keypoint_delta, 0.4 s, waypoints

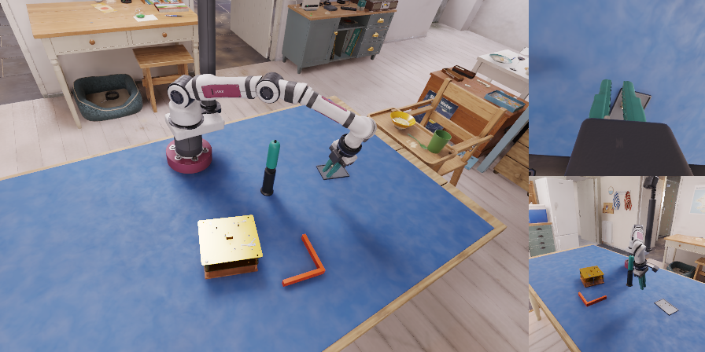R 295 698 752, -13 96 25, -53 -28 80, 12. Camera 812, 8 70 71, 99 -11 0

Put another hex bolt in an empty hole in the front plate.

R549558630522500438518517438
